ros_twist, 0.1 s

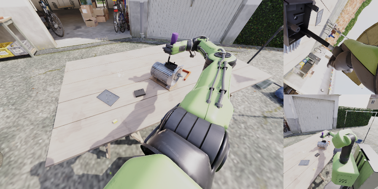R 434 -666 264, 99 -7 -12, 6 99 -9, 0, tips 11 60 118, 20 49 119, 6 44 75, -9 36 66. Base. Head -48 50. Camera 102 -58 559, 43 -48 -77, -74 -67 0

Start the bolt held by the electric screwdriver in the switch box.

twist: {linear: {x: 0.000, y: 0.000, z: 0.000}, angular: {x: 0.00, y: 0.00, z: 0.00}}
gripper: {position: 0.000}
thumb: {thumb_x: 0.000, thumb_y: 0.000, thumb_z: 0.000}
index: {index_x: 0.000, index_y: 0.000, index_z: 0.000}
middle: {middle_x: 0.000, middle_y: 0.000, middle_z: 0.000}
ring: {ring_x: 0.000, ring_y: 0.000, ring_z: 0.000}
cmd_vel: {linear: {x: 0.000, y: 0.000}, angular: {z: 0.00}}
head: {pan: 0.00, tilt: 0.00}
